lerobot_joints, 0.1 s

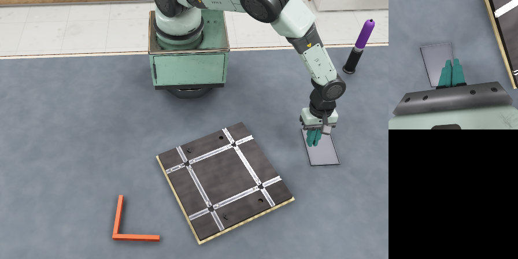R joints -36 58 24 97 -57 33 -85, 347 373 73, 18 1 -98, 6 -100 0, 6. Camera 1001 -31 1071, -58 3 -81, 5 100 0
{"j1.pos": -35.8, "j2.pos": 57.5, "j3.pos": 23.7, "j4.pos": 97.4, "j5.pos": -56.9, "j6.pos": 32.7, "j7.pos": -85.2, "grip.pos": 6}

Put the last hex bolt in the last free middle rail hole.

{"j1.pos": -37.5, "j2.pos": 53.2, "j3.pos": 19.2, "j4.pos": 103.1, "j5.pos": -57.4, "j6.pos": 30.2, "j7.pos": -74.7, "grip.pos": 7}
